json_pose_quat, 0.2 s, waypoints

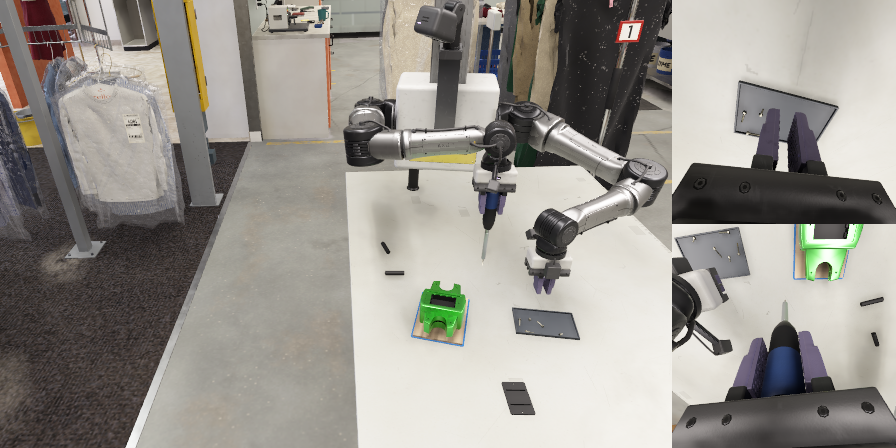R 466 122 277, 6 0 -100, 7 -100 0, 31. L 508 270 83, -1 -1 -100, -11 99 0, 13. Base. Camera 1611 -19 878, -84 -18 -50, -20 98 -3
{"right": {"position": [0.466, 0.122, 0.277], "rotation": [0.001, -0.999, -0.035, -0.032], "gripper": 0.031}, "left": {"position": [0.508, 0.270, 0.083], "rotation": [0.007, 0.054, -0.999, 0.002], "gripper": 0.013}, "base": [0.000, 0.000, 0.000]}

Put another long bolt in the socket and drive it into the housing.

{"right": {"position": [0.478, 0.102, 0.274], "rotation": [-0.002, -0.998, 0.048, -0.032], "gripper": 0.000}, "left": {"position": [0.535, 0.266, 0.079], "rotation": [0.110, 0.153, -0.982, 0.016]}}
